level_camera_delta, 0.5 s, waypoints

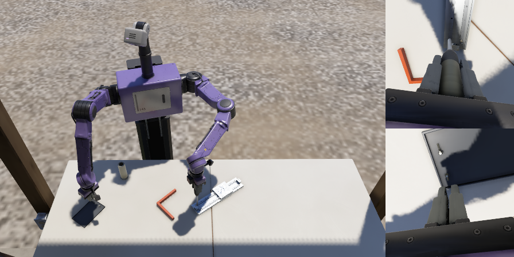R -568 1444 968, -16 98 12, -59 0 -81, 8. L 0 1323 935, 0 100 0, 49 0 -87, 29. Base. Camera 1486, -1 70 72, 100 2 0

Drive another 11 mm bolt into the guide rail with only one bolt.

R500500499500500500501 L500504500500500500471 B500500500
